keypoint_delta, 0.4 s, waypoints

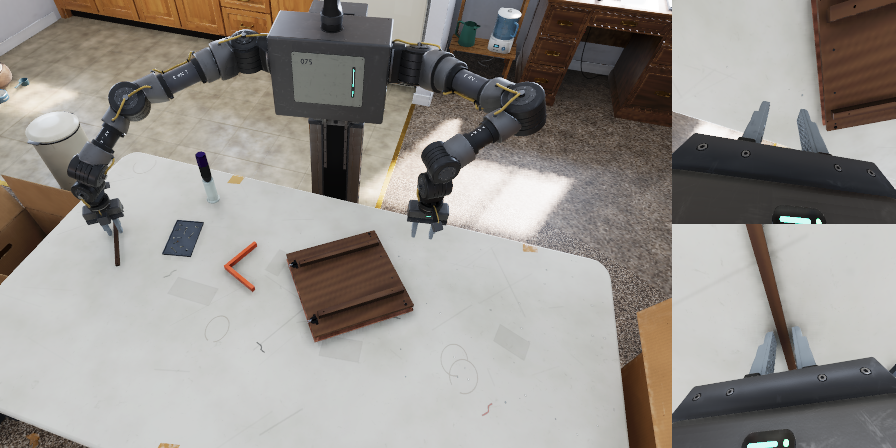R -740 1152 943, 0 100 0, 94 0 34, 24. L 269 1013 824, 0 100 1, -99 0 13, 40. Base. Camera 1166, 1 76 65, 100 -1 0

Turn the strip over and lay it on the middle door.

R500498500522500508478500492 L499499499502500501493501502 B500500500
